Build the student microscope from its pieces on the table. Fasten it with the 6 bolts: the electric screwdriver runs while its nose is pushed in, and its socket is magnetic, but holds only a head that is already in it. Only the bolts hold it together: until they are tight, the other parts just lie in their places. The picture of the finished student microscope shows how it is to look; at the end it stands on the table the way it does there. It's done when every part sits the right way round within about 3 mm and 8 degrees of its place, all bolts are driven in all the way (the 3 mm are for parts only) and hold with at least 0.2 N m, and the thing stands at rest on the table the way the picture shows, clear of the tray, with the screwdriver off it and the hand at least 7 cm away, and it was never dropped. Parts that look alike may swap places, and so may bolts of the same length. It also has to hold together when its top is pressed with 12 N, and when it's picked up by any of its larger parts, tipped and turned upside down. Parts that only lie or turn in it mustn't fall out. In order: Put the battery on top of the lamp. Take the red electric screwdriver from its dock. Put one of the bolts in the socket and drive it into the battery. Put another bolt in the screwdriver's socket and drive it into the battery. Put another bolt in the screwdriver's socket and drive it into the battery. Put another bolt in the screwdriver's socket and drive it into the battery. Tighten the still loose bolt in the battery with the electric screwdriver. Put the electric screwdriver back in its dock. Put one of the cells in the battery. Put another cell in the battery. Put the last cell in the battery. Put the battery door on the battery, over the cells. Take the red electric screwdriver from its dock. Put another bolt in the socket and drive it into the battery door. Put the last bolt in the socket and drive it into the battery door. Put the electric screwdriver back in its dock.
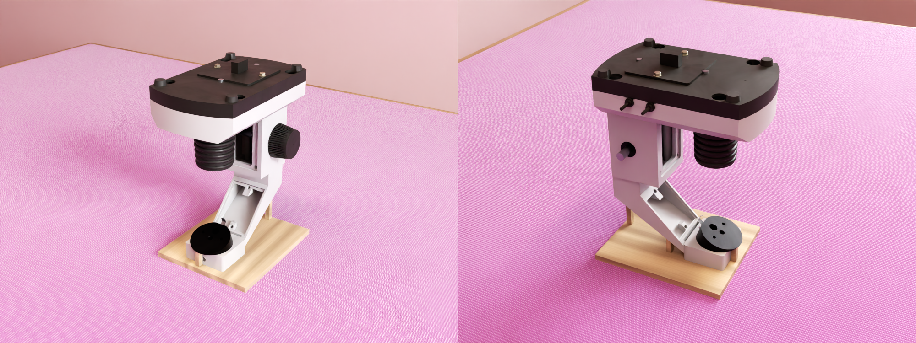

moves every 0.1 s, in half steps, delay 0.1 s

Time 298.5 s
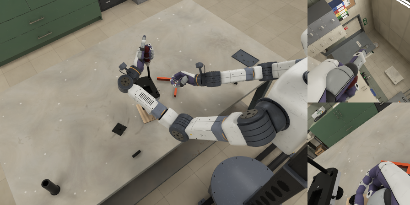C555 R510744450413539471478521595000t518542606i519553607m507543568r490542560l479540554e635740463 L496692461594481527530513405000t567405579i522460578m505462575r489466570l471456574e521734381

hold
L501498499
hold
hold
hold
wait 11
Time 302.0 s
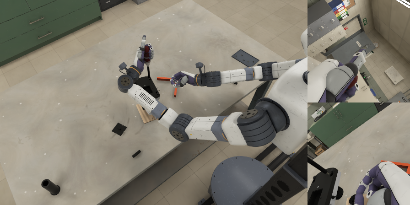C555 R510745450413539471478521595000t518542606i519553607m507543568r490542560l479540554e635740463 L496692461594481527530513405000t567405579i522460578m505462575r489466570l471456574e521734381

hold
hold
hold
hold
hold
hold
Lm500499494
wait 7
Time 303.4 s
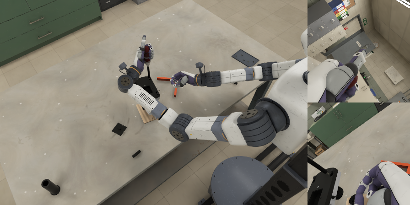C555 R510745450413539471478521595000t518542606i519553607m507543568r490542560l479540554e635740463 L496692461594481527530513405000t567405579i522460578m505462575r489466570l471456574e521734381

hold
hold
hold
hold
hold
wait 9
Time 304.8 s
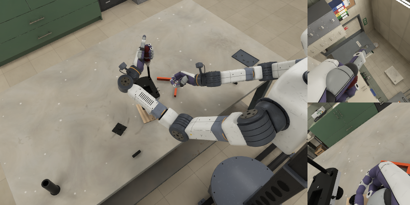C555 R510745450413539471478521595000t518542606i519553607m507543568r490542560l479540554e635740463 L496692461594481527530513405000t567405579i522460578m505462575r489466570l471456574e521734381

hold
hold
hold
hold
hold
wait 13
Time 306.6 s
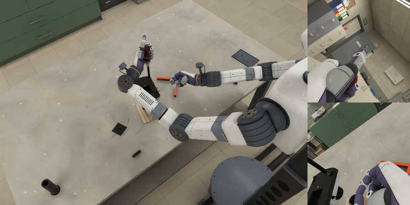C555 R510745450413539471478521595000t518542606i519553607m507543568r490542560l479540554e635740463 L496692461594481527530513405000t567405579i522460578m505462575r489466570l471456574e521734381

hold
hold
hold
hold
hold
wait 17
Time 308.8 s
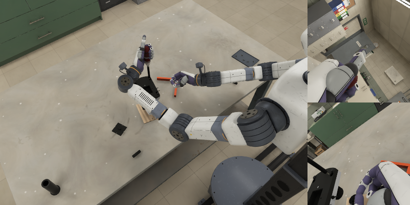C555 R510745450413539471478521595000t518542606i519553607m507543568r490542560l479540554e635740463 L496692461594481527530513405000t567405579i522460578m505462575r489466570l471456574e521734381

hold
hold
hold
hold
hold
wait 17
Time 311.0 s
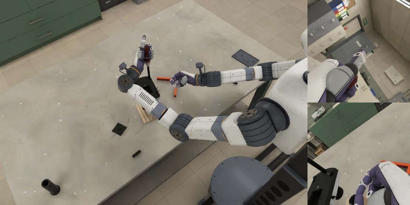C555 R510745450413539471478521595000t518542606i519553607m507543568r490542560l479540554e635740463 L496692461594481527530513405000t567405579i522460578m505462575r489466570l471456574e521734381

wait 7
L501500501
L501506501
L501510501
L503514500
L503512500
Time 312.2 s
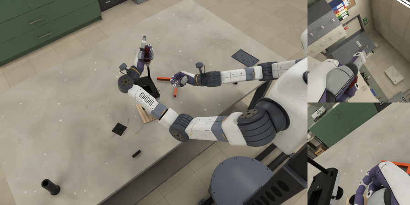C555 R510745450413539471478521595000t518542606i519553607m507543568r490542560l479540554e635740463 L496693461594481527530513405000t567405579i522460578m505462575r489466570l471456574e521734380

L503514500
L501512499
hold
L500504500
hold
